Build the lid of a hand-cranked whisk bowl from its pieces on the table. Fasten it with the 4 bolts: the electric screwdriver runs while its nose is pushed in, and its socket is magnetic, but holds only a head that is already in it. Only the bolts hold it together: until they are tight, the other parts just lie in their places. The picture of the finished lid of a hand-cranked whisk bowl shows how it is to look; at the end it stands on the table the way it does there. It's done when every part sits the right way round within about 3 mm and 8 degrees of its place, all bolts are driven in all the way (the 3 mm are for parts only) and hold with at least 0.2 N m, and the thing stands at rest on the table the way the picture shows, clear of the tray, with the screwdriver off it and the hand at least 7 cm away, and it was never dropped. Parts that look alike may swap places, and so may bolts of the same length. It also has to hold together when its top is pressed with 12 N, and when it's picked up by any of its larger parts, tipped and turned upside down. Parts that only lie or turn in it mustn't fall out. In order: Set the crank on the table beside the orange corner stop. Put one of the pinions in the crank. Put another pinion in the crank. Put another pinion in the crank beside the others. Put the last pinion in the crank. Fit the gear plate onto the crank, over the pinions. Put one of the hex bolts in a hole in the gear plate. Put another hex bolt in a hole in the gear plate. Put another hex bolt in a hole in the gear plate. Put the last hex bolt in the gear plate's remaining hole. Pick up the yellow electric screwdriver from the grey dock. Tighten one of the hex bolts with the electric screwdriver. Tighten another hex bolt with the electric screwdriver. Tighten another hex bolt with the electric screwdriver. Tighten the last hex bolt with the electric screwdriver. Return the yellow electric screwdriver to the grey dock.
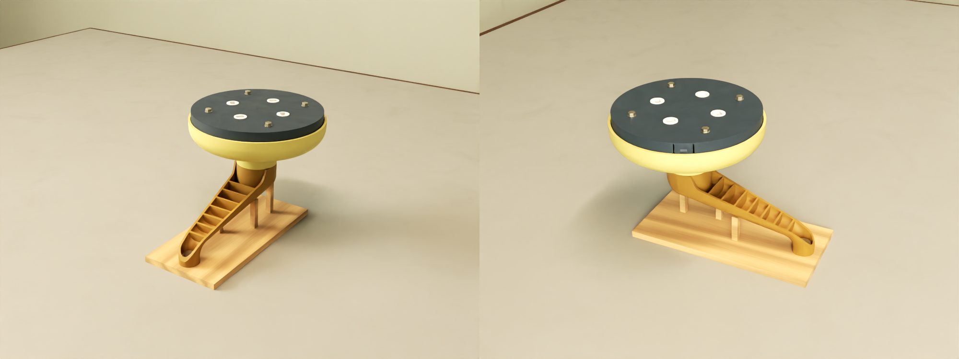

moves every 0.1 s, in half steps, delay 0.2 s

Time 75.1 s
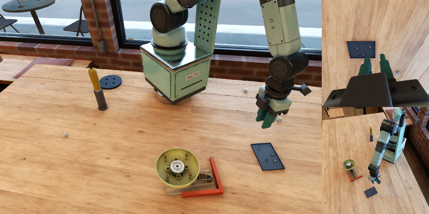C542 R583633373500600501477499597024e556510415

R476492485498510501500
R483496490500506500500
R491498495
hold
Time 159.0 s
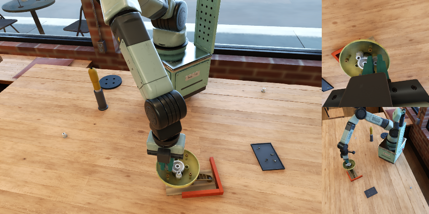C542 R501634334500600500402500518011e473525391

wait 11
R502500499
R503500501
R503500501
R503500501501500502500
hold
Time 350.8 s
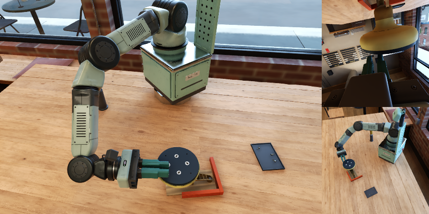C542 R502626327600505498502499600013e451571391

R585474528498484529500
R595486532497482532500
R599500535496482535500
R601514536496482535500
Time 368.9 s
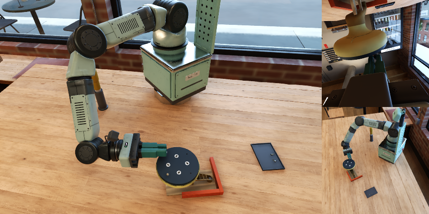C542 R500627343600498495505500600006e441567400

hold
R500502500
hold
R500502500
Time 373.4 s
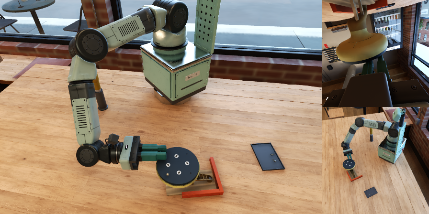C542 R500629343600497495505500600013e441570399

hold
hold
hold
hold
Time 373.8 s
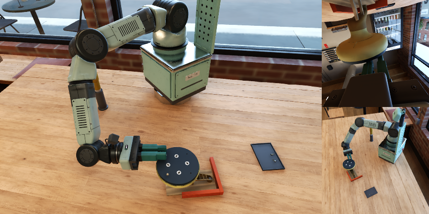C542 R500629343600497495505500600013e441570399

hold
hold
hold
hold
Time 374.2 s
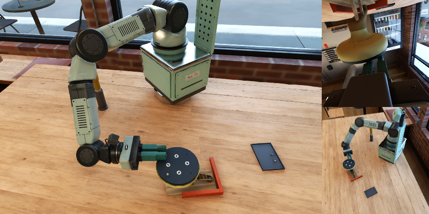C542 R500629343600497495505500600013e441570399

hold
hold
hold
hold
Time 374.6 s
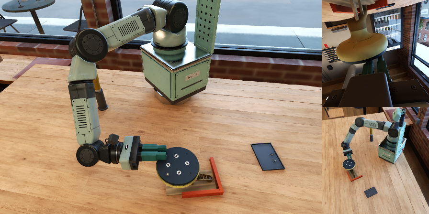C542 R500629343600497495505500600013e441570399

hold
hold
hold
hold
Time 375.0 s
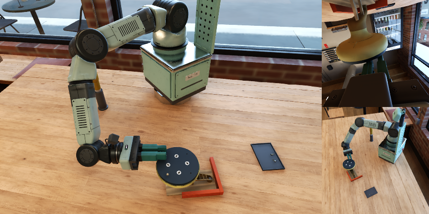C542 R500629343600497495505500600013e441570399

hold
hold
hold
hold
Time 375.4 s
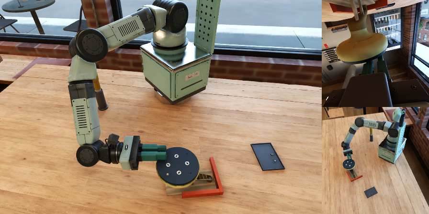C542 R500629343600497495505500600013e441570399

hold
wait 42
R498496501
R496492500
R494486501499498503500
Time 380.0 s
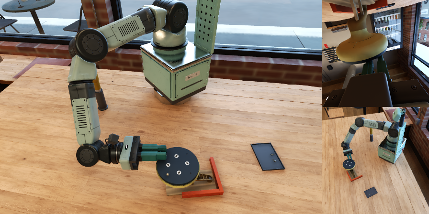C542 R500629343600497495505500600013e441570399

R496482500501496506513
R500480500501492513500
R504480500499488518500
R513486501498482525500
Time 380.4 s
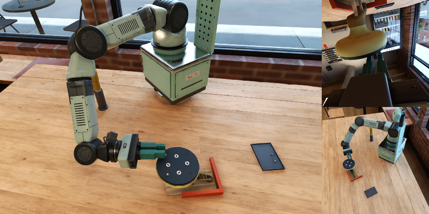C542 R499627343600498496504500600013e441567399

R521492502498480529500
R527496501499478531500
R527498501497478532500
R528498503495478533500
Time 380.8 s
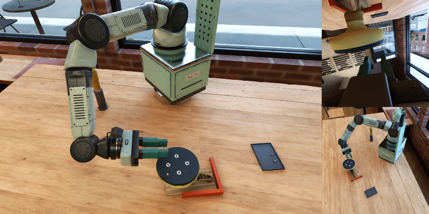C542 R501624343599512506494500600026e446557396

R526498504492478532500
R526496504492478532500
R527498501491478533500
R527498501490478531500
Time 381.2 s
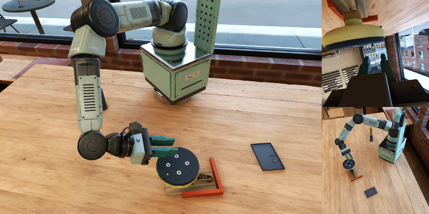C542 R507623344591537521477500597026e456546391

R527500501487478530500
R525500502485476531500
R526500504485476531500
R527500506485478531500
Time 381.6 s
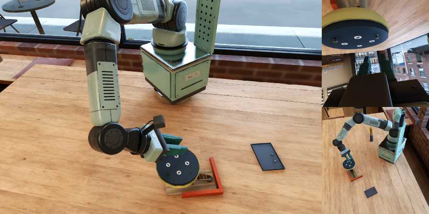C542 R512623344578555530464500593026e467537388

R526500504484478529500
R528500503483476525500
R528502503484474523500
R528504505487472519500
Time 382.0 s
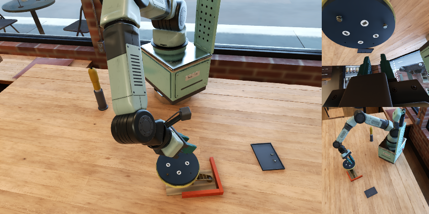C542 R518623345556575535448500585026e479527387

R532504503489470514500
R535506504491466509500
R537508505494462505500
R538510507495460504500
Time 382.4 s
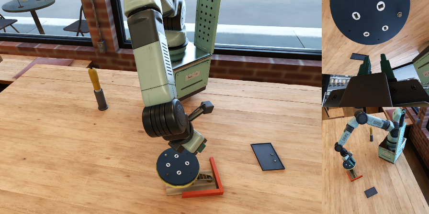C542 R524624346538585536432500573026e489523387

R534510507495462504500
R536508508495462502500
R536508506495462502500
R537510505495462502500
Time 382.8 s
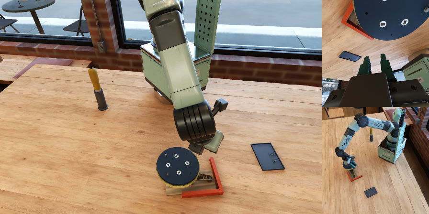C542 R532626347524588541414500552026e498525385

R538510507495460502500
R536510508495460502500
R536510508494460501500
R536510508496460500500
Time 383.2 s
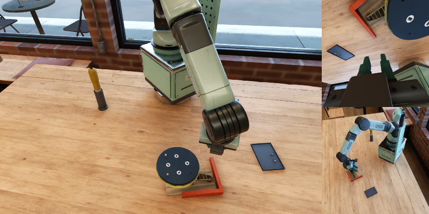C542 R539628348512590542404500527026e506526383

R536508508496462500500
R536508508496462500500
R536510508494462501500
R536510508493460499500
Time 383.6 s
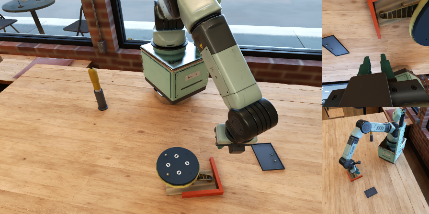C542 R547630350499591541400500498026e514528383

R537508510495460498500
R535508509495462498500
R535508509495462498500
R535508509495460498500
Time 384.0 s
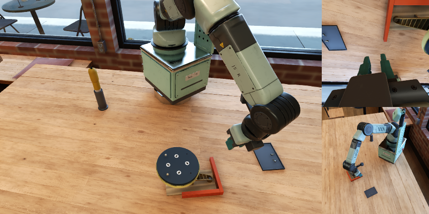C542 R554631351489593535405500470026e521529383

R534510507495462498500
R535512509497462497500
R535514510499460498500
R534516511500460500500
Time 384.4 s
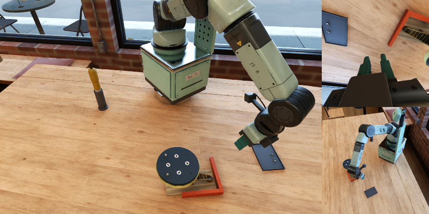C542 R561633353482594528416500446026e527529385

R533518509500462500500
R532518508500462500500
R535520509501460502500
R535522509501460502500
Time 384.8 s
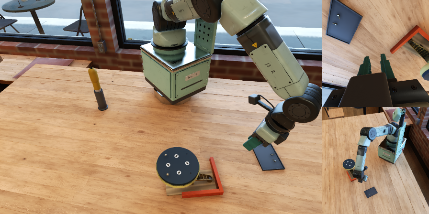C542 R568637355476595521435500424026e534532385

R531520510501462502500
R533520509501460502500
R535522510499460503500
R535522509499460503500
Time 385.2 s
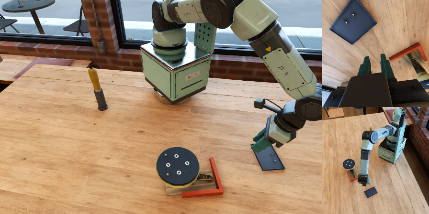C542 R575641356470594514458500409026e540536386

R534520511501460502500
R531520510501462502500
R533520509499462503500
R532520508499462503500
